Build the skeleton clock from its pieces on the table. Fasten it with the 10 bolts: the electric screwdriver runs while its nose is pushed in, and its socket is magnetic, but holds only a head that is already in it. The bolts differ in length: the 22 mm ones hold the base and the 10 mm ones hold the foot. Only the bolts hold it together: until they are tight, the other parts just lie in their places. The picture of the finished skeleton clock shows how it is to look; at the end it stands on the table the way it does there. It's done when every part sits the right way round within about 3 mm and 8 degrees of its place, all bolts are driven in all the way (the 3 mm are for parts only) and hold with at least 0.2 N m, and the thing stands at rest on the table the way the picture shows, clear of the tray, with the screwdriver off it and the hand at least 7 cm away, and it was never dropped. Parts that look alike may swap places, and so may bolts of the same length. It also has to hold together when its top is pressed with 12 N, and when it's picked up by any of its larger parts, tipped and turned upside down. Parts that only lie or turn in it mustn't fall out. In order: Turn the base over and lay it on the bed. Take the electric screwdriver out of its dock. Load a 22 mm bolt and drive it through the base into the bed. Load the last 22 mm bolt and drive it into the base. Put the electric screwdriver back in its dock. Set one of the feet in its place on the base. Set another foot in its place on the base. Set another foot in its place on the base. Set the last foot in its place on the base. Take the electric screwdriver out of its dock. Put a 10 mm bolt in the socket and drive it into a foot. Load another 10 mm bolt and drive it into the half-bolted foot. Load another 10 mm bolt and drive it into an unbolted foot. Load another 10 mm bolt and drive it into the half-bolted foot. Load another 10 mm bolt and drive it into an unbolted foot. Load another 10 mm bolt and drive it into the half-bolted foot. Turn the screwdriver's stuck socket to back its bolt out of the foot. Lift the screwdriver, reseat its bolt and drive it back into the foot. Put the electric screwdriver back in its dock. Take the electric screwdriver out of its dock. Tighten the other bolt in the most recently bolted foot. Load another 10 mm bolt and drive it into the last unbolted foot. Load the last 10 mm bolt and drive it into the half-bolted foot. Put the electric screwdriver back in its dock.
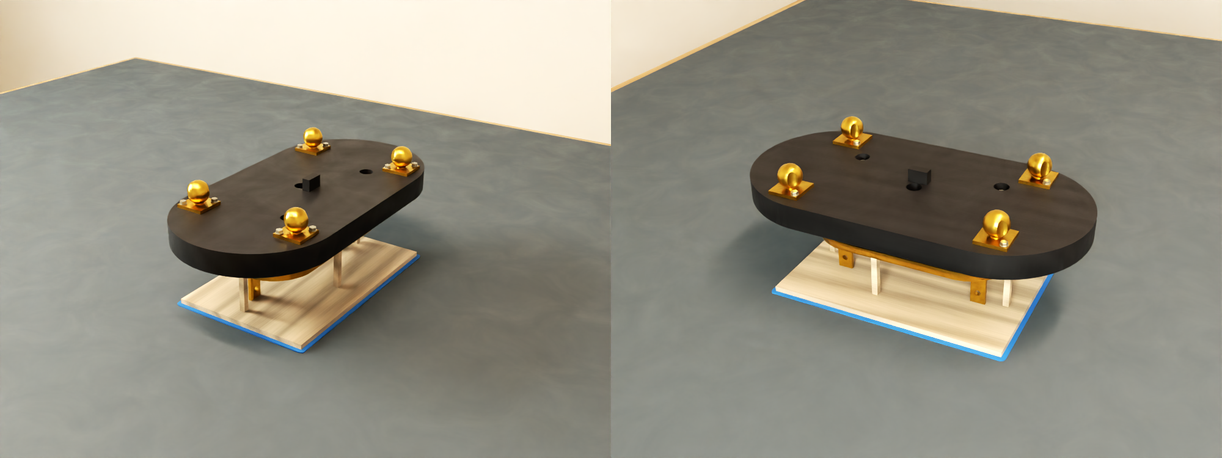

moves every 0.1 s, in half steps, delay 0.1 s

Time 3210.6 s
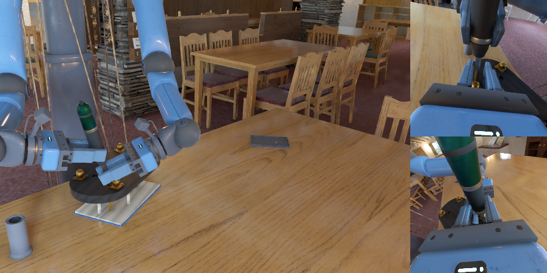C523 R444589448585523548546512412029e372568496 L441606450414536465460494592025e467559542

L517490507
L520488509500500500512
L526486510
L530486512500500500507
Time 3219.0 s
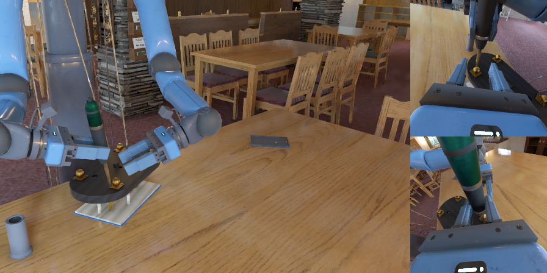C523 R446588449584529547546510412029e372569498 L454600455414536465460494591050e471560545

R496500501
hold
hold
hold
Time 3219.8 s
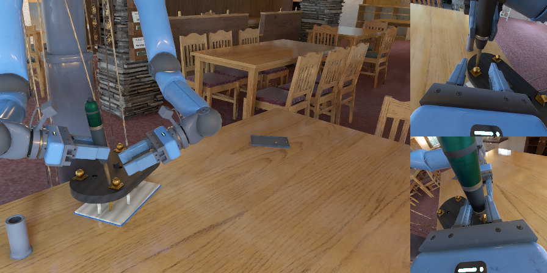C523 R446588449584529546546510412029e372569498 L454600455414536465460494591050e471560545

hold
hold
hold
hold
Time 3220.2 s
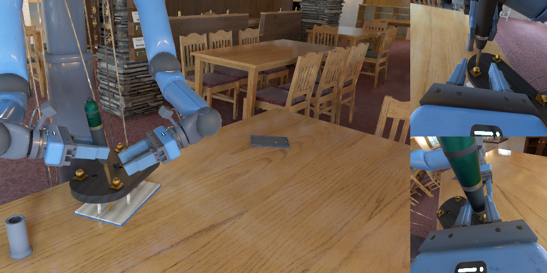C523 R446588449584529547546510412029e372569498 L454600455414536465460494591050e471560545

hold
hold
hold
hold
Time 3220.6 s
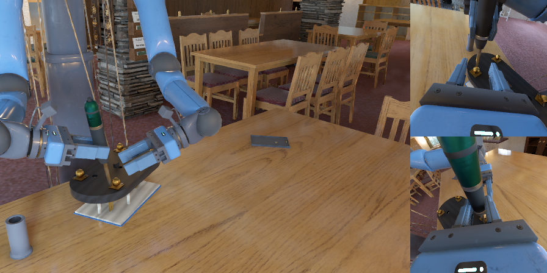C523 R446588449584529546546509412029e372569498 L454600455414536465460494591050e471560545

hold
hold
hold
hold
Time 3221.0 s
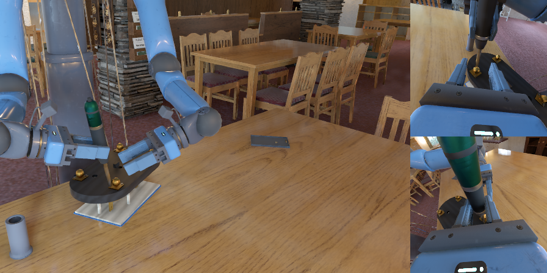C523 R446588449584529547546509412029e372569498 L454600455414536465460494591050e471560545

hold
hold
hold
hold
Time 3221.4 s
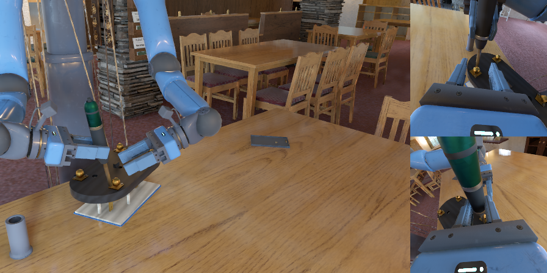C523 R446588449584529546546510412029e372569498 L454600455414536465460494591050e471560545

hold
hold
hold
hold
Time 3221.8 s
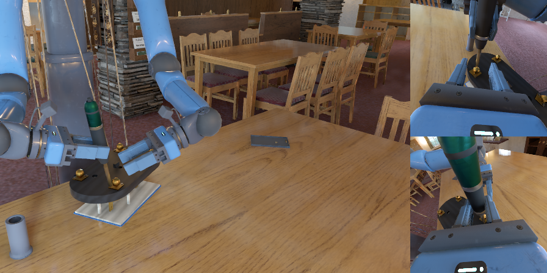C523 R446588449584528547546509412029e372569498 L454600455414536465460494591050e471560545

hold
hold
hold
hold
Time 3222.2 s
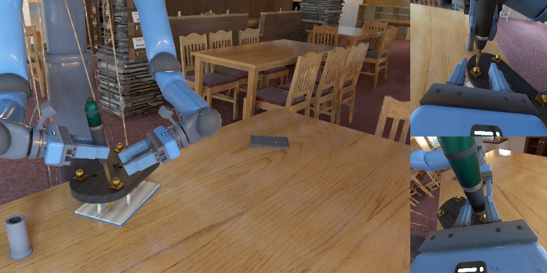C523 R446588449584528547546509412029e372569498 L454600455414536465460494591050e471560545

hold
hold
hold
hold
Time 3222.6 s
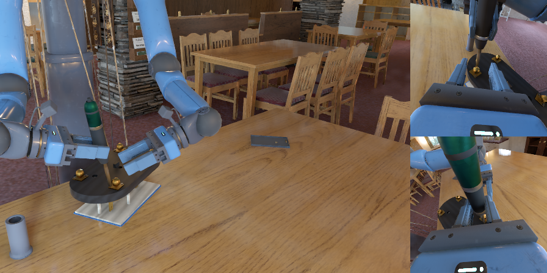C523 R446588449584528547546510412029e372569498 L454600455414536465460494592050e471560545

hold
hold
hold
hold
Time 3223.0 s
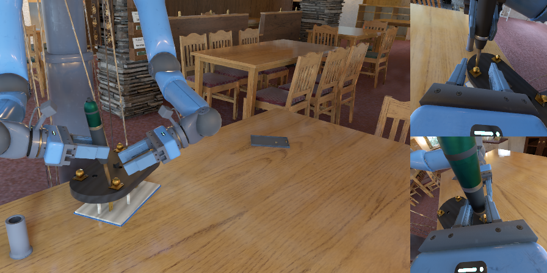C523 R446588449584529546546509411029e372569498 L454600455414536465460494592050e471560545

hold
hold
hold
hold
